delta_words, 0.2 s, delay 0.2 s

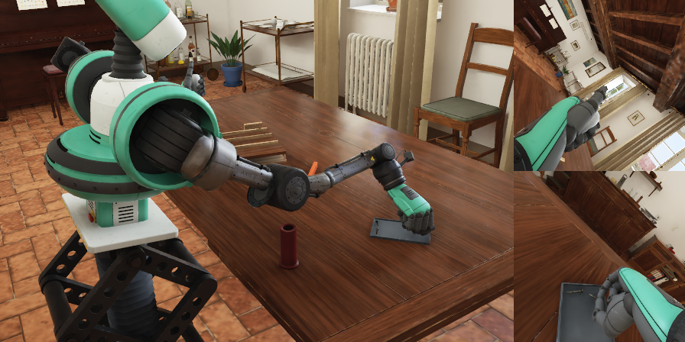R 375 696 1097, 3 100 -4, 64 -6 -77, 0, tips 18 41 106, 19 53 107, 7 44 67, -10 42 60, -22 40 54. L -181 418 1724, 91 -24 34, 37 11 -92, 0, tips 69 -94 79, 21 -35 77, 5 -29 66, -11 -27 62, -26 -32 68. Base. Camera 706, -2 41 91, 100 4 0

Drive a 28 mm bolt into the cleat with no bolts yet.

R right 0t502512493i503488492m500501498r500500499l500501499 L up 1 tipaway 0t496499502i500500495m500498494r500499495l500498497 B500500500
